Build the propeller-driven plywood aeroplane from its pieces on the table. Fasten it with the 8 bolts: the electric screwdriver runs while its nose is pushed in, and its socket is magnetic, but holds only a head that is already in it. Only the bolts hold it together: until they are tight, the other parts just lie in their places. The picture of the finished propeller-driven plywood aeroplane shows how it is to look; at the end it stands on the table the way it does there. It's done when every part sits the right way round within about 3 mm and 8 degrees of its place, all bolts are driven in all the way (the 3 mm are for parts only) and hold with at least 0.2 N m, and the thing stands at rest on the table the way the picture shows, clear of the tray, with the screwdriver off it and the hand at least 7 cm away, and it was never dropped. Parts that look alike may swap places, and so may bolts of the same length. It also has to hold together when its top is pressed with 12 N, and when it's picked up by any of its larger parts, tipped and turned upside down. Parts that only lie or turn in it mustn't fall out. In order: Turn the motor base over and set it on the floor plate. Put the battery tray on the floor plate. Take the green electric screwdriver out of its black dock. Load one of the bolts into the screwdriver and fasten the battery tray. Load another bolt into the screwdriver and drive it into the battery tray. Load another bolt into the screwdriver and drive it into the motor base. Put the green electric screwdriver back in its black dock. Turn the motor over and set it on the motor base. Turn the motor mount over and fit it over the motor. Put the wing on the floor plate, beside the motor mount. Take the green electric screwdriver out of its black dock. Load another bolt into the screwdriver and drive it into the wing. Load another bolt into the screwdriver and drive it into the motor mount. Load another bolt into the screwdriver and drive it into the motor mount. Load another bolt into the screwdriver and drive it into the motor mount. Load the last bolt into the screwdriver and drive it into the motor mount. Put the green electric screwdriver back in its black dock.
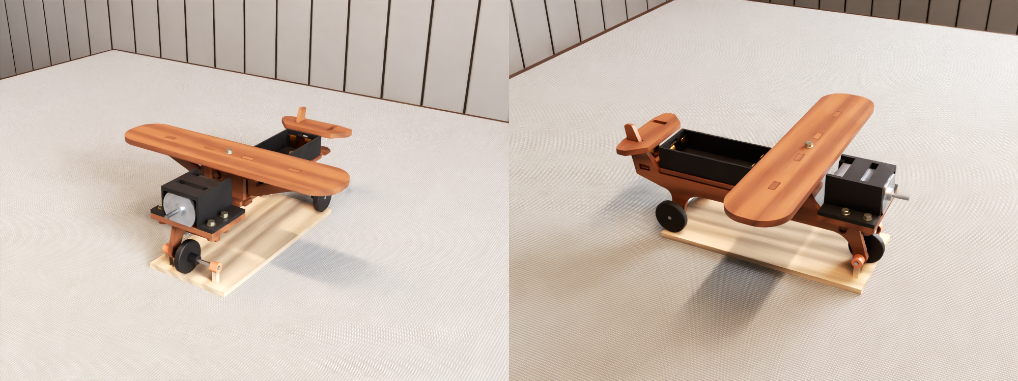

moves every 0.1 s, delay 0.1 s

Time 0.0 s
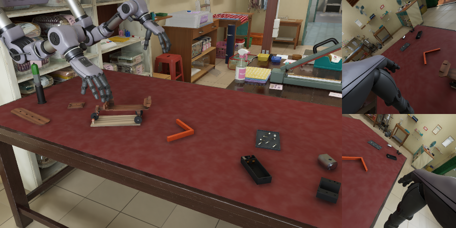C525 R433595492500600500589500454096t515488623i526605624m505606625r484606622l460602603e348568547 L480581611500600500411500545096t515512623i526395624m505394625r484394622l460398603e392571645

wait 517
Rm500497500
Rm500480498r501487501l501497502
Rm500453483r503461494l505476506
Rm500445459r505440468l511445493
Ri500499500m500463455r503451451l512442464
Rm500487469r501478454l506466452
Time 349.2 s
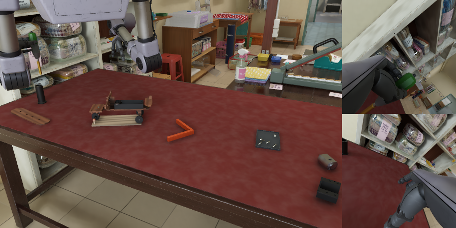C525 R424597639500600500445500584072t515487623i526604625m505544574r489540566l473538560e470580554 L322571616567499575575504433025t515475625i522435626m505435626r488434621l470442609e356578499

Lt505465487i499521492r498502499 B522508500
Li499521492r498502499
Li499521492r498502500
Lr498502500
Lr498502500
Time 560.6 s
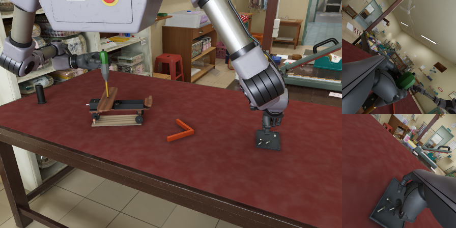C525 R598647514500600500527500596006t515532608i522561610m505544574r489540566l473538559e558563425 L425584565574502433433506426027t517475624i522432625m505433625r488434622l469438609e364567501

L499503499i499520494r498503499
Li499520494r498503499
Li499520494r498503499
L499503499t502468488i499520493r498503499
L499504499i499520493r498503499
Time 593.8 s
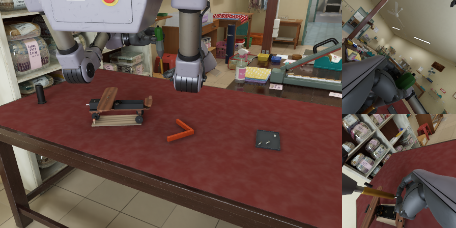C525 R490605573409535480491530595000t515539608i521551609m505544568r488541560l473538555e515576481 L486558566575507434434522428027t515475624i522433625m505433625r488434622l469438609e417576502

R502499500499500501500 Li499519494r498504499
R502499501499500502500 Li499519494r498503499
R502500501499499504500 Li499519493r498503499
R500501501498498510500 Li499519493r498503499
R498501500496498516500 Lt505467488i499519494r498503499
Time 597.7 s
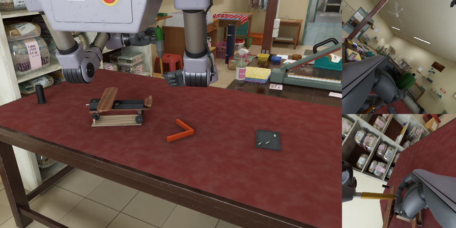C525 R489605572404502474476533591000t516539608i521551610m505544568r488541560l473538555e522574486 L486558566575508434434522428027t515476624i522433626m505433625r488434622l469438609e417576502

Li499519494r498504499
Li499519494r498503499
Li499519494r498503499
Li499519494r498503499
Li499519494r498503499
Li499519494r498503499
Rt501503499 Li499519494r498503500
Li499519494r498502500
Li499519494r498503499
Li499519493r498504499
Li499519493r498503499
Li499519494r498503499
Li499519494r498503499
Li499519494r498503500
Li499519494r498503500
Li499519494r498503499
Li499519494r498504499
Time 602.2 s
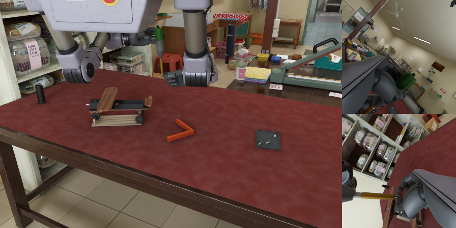C525 R489605572404502474476533591000t515539608i521551610m505544568r488541560l473538555e522574486 L486558566575508434434522428027t515476624i522433625m505433625r488434622l469438609e417576502

Li499519494r498504499
Li499519494r498503499
Li499519494r498503499
Li499519494r498503499
Li499519494r498503499
Li499519493r498503499
Li499519493r498503499
Li499519494r498503500
Li499519494r498502500
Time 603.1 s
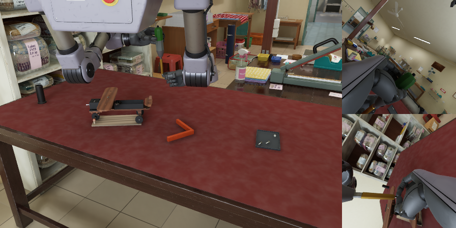C525 R489605572404502474476533591000t515539608i521551610m505544568r488541560l473538555e522574486 L486558566575508434434522428027t515476624i522433625m505433625r488434622l469438609e417576502

Li499519494r498503499
Li499519493r498504499
Li499519493r498503499
Rt501503499 Li499519494r498503499
Li499519494r498503499
Li499519494r498503500
Li499519494r498503500
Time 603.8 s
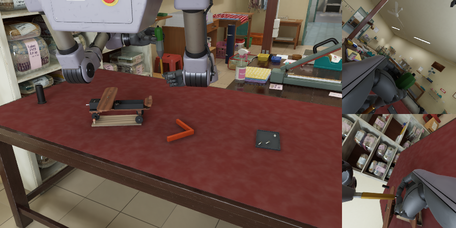C525 R489605572404502474476533591000t515539608i521551610m505544568r488541560l473538555e522574486 L486558566575508434434522428027t515475624i522433625m505433625r488434622l469438609e417576502

Li499519494r498503499
Li499519493r498504499
Li499519493r498504499
Li499519493r498503499
Li499519494r498503499
R501501501t501502499i500497498 Li499519494r498503499
Rt500501500i500499500 Li499519494r498503499
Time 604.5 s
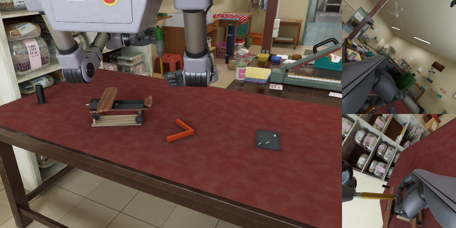C525 R489605572404501474476533591000t515539608i521551610m505544568r488541560l473538555e522574486 L486558566575508434434522428027t515476624i522433625m505433625r488434622l469438609e417576502

Rt500499500i500501500 Li499519494r498503499
Li499519494r498503499
Rt500499500i500502500 Li499519494r498503500
Rt500498500i500502500 Li499519493m500510496r498503500
Rt500495500i500505500 Li499519493r498503499
Rt500493500i501508500m500499503r500499503l500499502 Li499519494r498504499
Rm500499505r500499504l500499503 Li499519494r498503499
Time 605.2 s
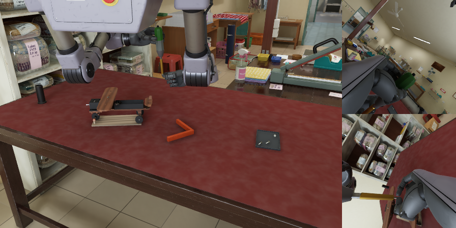C525 R489605573404501474476533591000t515536609i521554610m505544568r488541560l473538555e523574487 L486558566575507434434522428027t516476624i522433625m505434625r488434622l469438609e417576502

Rt500498500m500500505r500499504l500499504 Li499519494r498503499
Rt500501500 Li499519494r498503499
Rm500500502r500500502 Li499519494r498503500
R502502501 L499498500i499519494r498502500
R508507503 L498494499t504467488i499519494r498503499
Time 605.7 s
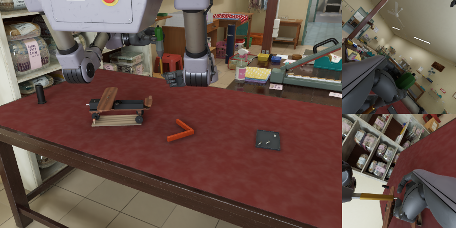C525 R489605573404501474476533591005t515532609i522561610m505543574r489540566l473537559e523574487 L486558566575507434434522428027t516476624i522433625m505434625r488434622l469438609e417576502

R518511506 L492494499500499500500i499519494r498504499
R530511508499501500500 L482499501499498500500i499519494r498503499
R536510504496505498500 L469507503498497500500i499519494r498503499
R535511495491510496500 L459513505497496501500i499519494r498503499
R535514484486515493500 L451515505497496501500i499519494r498503499
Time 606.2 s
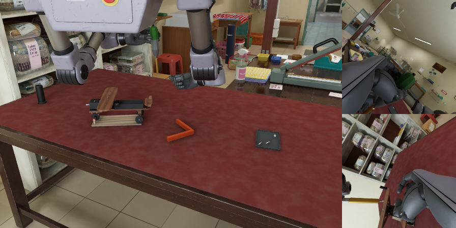C525 R501610575403502478480537591005t515533609i522561610m505543574r489540566l473537559e532571489 L477558567577507436437520425027t516476624i522433626m505434625r488434622l469438609e403577501

R536515475482520492500 L447516506497495501500i499519494r498503499
R538514470480522491500 L447516506497495500500i499519494r498502500
R539514466478524490500 L445517505496495500500i499519494r498502500
R538513467478524490500 L446516504496495500500i499519494r498503499
R538513468478525490500 L446515506496495501500i499519494r498504499
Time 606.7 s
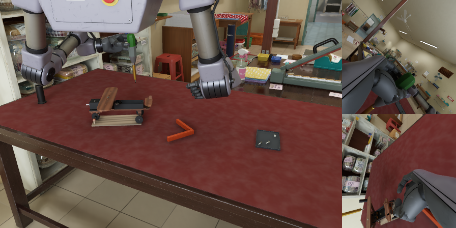C525 R521618563402517511519565573005t515533609i522561610m505543574r489540566l473537559e537577459 L450567570582504443443515419027t515475624i522433626m505433625r487433622l469438609e373572498

R537512470479524491500 L448515507496495501500i499519494r498504499
R539513470479524490500 L446514508497495501500i499519494r498503500
R538513472479523490500 L448513506497495500500i499519494r498503499
R538514473478524490500 L449513506497495500500i499519494r498503499
R538513472478525490500 L454515505497496500500i499519494r498504499
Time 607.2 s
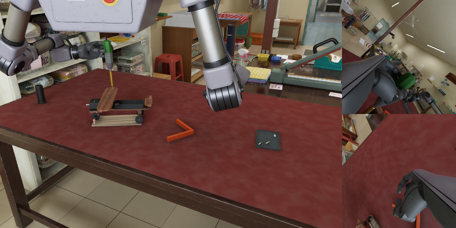C525 R541625548418542539555578530005t515533609i522561610m505543574r489540566l473537559e539576443 L423574573587502451451509413027t515475624i522433626m505433625r488434622l469438609e353561497

R537513472478524490500 L467515504497497501500i499519494r498503499
R538512472478524490500 L480518503i499519494r498503499
R539513472477524489500 L492523501i499519494r498503499
R538514473477524489500 L499525500i499519494r498503500
R537514474477524490500 L501524499i499519494r498502500
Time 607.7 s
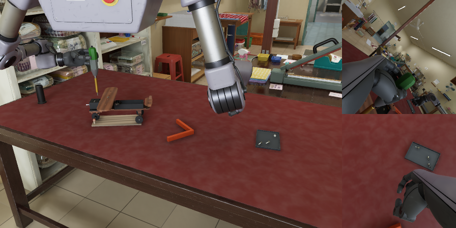C525 R562632534447571546569568474005t515533609i522561610m505543574r489540566l473537559e539576442 L410584574589501454454506411027t515475624i522433626m505433625r488434622l469438609e354561499

R535514476478524490500 L501518500i499519494r498503499
R535514476478524490500 L501509500500500500500i499519494r498504499
R536515475477524489500 Li499519494r498503499
R536514477477523490500 Li499519494r498503499
R536514477477524490500 Li499519494r498503499
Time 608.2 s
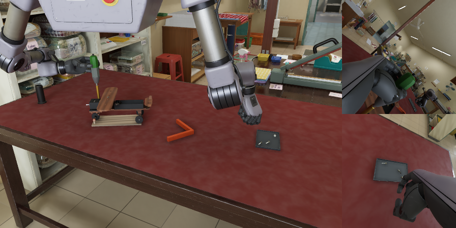C525 R582640521479593530557537426005t515533609i522561610m505543574r489540566l473537559e541576453 L411590574589501454454506411027t515475624i522433626m505433625r487434622l469438609e357562500

R535513477477523490500 Li499519494r498503499
R531512479480521491500 Li499519494r498503500
R523510485485516493500 Li499519494r498503500
R515507490490510496500 Li499519494r498503499
R506503495495504498500 Li499519494r498504499
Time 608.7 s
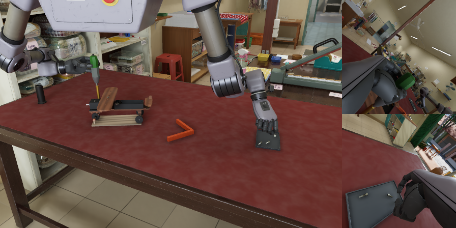C525 R597646510498600505531505405005t515533609i522561610m505543574r489540566l473537559e544574468 L411590574589501454454506411027t515475624i522433626m505433625r487433622l469438609e357562500

R501501499498501499500 Li499519494r498504499
Li499519494r498503499
Li499519494r498503499
Li499519494r498503499
R500500500 Li499519494r498503500
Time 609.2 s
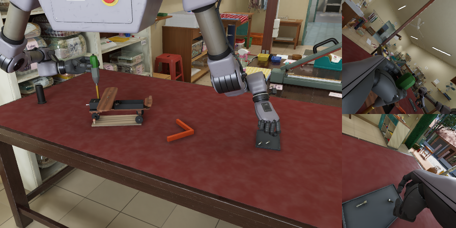C525 R599647509500600500528500404005t515533609i522561610m505543574r489540566l473537559e545573471 L411590574589501454454506411027t515475624i522433626m505433625r487434622l469438609e357562500

Li499519494r498503500
Li499519494r498503499
Li499519494r498504499
Li499519494r498504499
Li499519494m500509497r498503499
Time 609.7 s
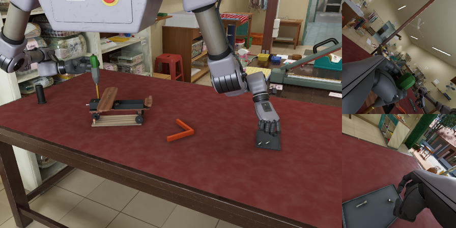C525 R599647509500600500528500404005t515533609i522561610m505543574r489540566l473537559e545573471 L411590574589501454454506411027t515475624i522433626m505433625r488434622l469438609e357562500

Li499519494r498503499
Li499519494r498503499
Li499519493r498503499
Li499519493r498503499
Li499519493r498503499
Li499519494r498503500
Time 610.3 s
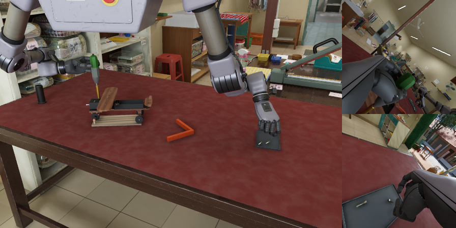C525 R599647509500600500528500404005t515533609i522561610m505543574r489540566l473537559e545573471 L411590574589501454454506411027t515475624i522433625m505433625r487433622l469438609e357562500

Li499519494r498503500
Li499519494r498503499
Li499519493m500510496r498504499
Li499519493r498504499
Li499519493r498503499
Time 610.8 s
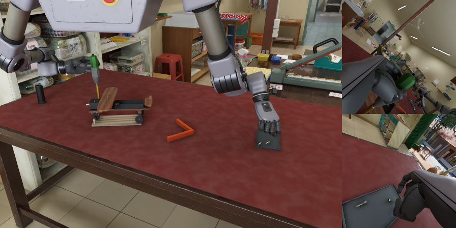C525 R599647509500600500528500404005t515533609i522561610m505543574r489540566l473537559e545573471 L411590574589501454454506411027t515475624i522433626m505433625r487433622l469438609e357562500

Li499519494r498503499
Li499519494r498503499
Li499519494r498503499
Lt505467488i499519494r498503500
Li499519494r498503500
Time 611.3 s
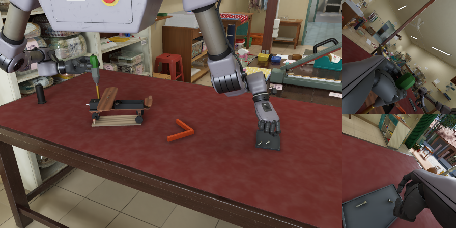C525 R599647509500600500528500404005t515533609i522561610m505543574r489540566l473537559e545573471 L411590574589501454454506411027t515475624i522433625m505433625r487433622l469438609e357562500

Li499519494r498503499
Li499519494r498504499
Li499519494r498504499
Li499519494r498503499
Li499519494r498503499
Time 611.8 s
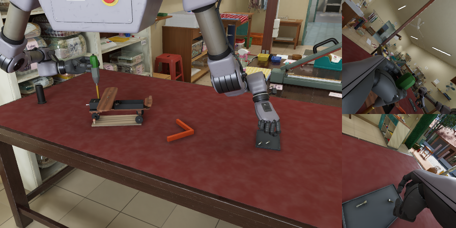C525 R599647509500600500528500404005t515533609i522561610m505543574r489540566l473537559e545573471 L411590574589501454454506411027t515475624i522433626m505433625r488434622l469438609e357562500

Li499519494r498503499
Li499519494r498503500
Li499519494r498503500
Li499519494r498503499
Lt505467488i499519494r498504499
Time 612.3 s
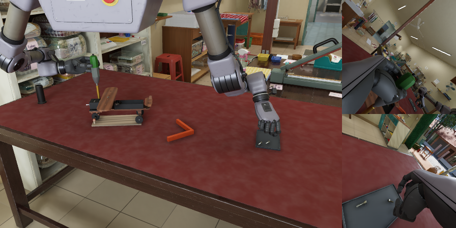C525 R599647509500600500528500404005t515533609i522561610m505543574r489540566l473537559e545573471 L411590574589501454454506411027t515475624i522433626m505433625r487433622l469438609e357562500

Li499519494r498504499
Li499519494r498503499
Li499519494r498503499
Li499519494r498503499
Li499519494r498503499
Li499519494r498503500
Li499519494r498503500
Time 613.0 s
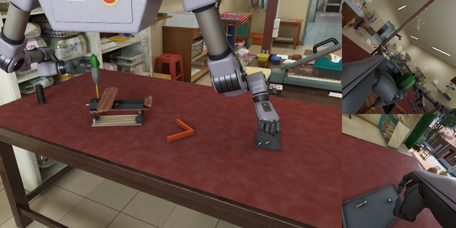C525 R599647509500600500528500404005t515533609i522561610m505543574r489540566l473537559e545573471 L411590574589501454454506411027t515475624i522433626m505433625r488434622l469438609e357562500

Li499519494r498503499
Li499519494r498504499
Li499519494r498504499
L500500499i499519494r498503499
L500500496i499519494r498503499
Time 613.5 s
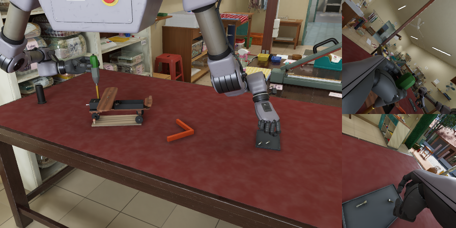C525 R599647509500600500528500404005t515533609i522561610m505543574r489540566l473537559e545573471 L411590574589501454454506411027t516475624i522433626m505433625r488434622l469438609e357562500

L500500494i499519494r498503499
L501501494i499519494r498503499
Li499519494r498503500
L501501499r498503500
L500501500r498503499
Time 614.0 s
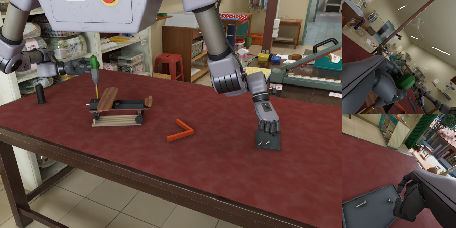C525 R599647509500600500528500404005t515533609i522561610m505543574r489540566l473537559e545573471 L411591572589501454454506411027t516475624i522433626m505433625r488434622l469438609e356562498

L499502500r498504499
L499502501r498504499
L500501501r498503499
Lr498503499
Lr498503499
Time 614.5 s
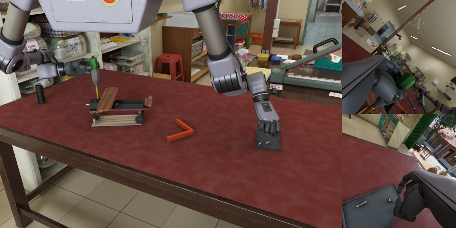C525 R599647509500600500528500404005t515533609i522561610m505543574r489540566l473537559e545573471 L411592572589501454454506411027t516475624i522433626m505433625r488434622l469438609e356563499

L500499500r498503499
Lr498503499
Lr498503500
Lr498502500
Li499519493r498503499
Li499519493r498504499
L500500500r498503499
L500502500i499519494m500509497r498503499
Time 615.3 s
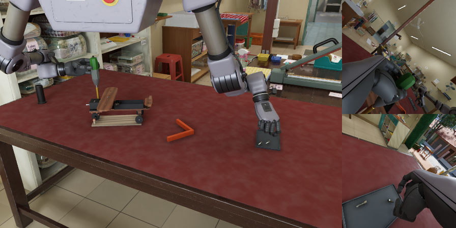C525 R599647509500600500528500404005t515533609i522561610m505543574r489540566l473537559e545573471 L411592572589501454454506411027t516476624i522433625m505433625r488434622l469438609e356563498

L500504500i499519494r498503499
L500504501i499519494r498503500
L500504501i499519494r498503500
L500504500i499519494r498503499
L500505500i499519493r498504499
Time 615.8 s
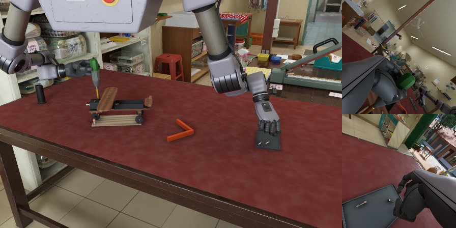C525 R599647509500600500528500404005t515533609i522561610m505543574r489540566l473537559e545573471 L411594572589501454454506411027t516475624i522433626m505433625r488434622l469438609e358563499

L500506500i499520493r498504499
Li499520493r498503499
Li499520493r498503499
Li499520493r498503499
L499503498t503467488i499520493r498503500
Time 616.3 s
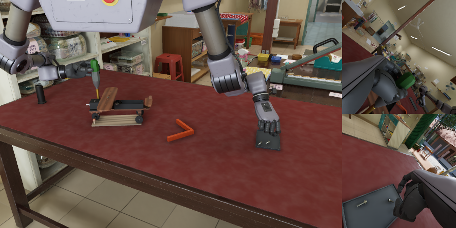C525 R599647509500600500528500404005t515533609i522561610m505543574r489540566l473537559e545573471 L411595572589501454454507411027t517475624i522433626m505433625r488434622l469438609e359564500

Li499520493r498503500
Li499520493r498503499
L499503499i499520493r498504499
L500504499t502467488i499520493r498504499
Li499520493r498503499
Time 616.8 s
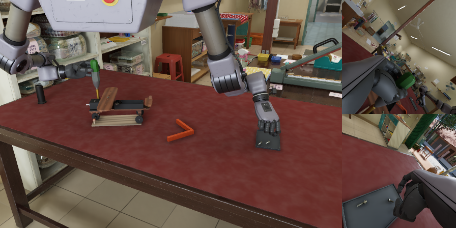C525 R599647509500600500528500404005t515533609i522561610m505543574r489540566l473537559e545573471 L411595572589501454454507411027t517475624i522433626m505433625r488434622l469438609e359564500

Li499520493r498503499
Li499520493r498503499
L499503499i499520493r498503499
Li499520493m500510496r498503499
L499504499i499520493r498503500
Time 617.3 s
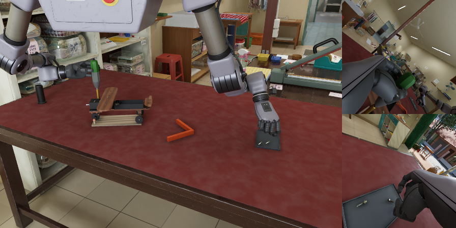C525 R599647509500600500528500404005t515533609i522561610m505543574r489540566l473537559e545573471 L411595572589501454454507411027t516475624i522433626m505433625r488434622l469438609e359564500

Li499520493r498502500
Li499520494r498503499
Lt502468488i499520494r498504499
Li499520493r498503499
L500504498t501468488i499520493r498503499
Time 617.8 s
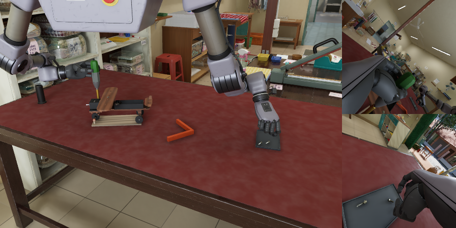C525 R599647509500600500528500404005t515533609i522561610m505543574r489540566l473537559e545573471 L411596572589501454454507411027t516475624i522432626m505433625r488434622l469438609e359564500

Li499520493r498503499
Li499520493r498503499
Li499520493r498503500
Li499520493r498503500
L499504499i499520493r498503499
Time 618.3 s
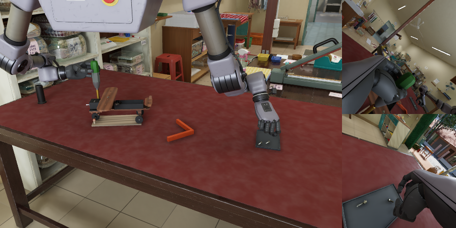C525 R599647509500600500528500404005t515533609i522561610m505543574r489540566l473537559e545573471 L411596572589501454454506411027t516475624i522433626m505433625r488434622l469438609e359564500

Li499520493r498504499
Li499520493r498504499
Li499520493r498503499
L500504499i499520493r498503499
Li499520493r498503499
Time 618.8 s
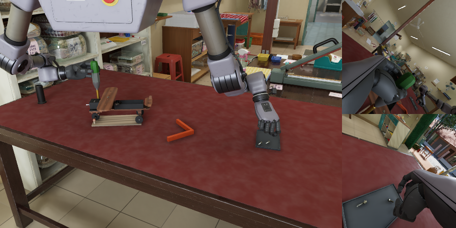C525 R599647509500600500528500404005t515533609i522561610m505543574r489540566l473537559e545573471 L411596572589501454454506411027t516475624i522433626m505433625r488434622l469438609e359564500

Li499520493r498503499
Li499520493r498503500
Li499520493r498503500
Lt501468488i499520493r498503499
L500504499i499520493r498504499
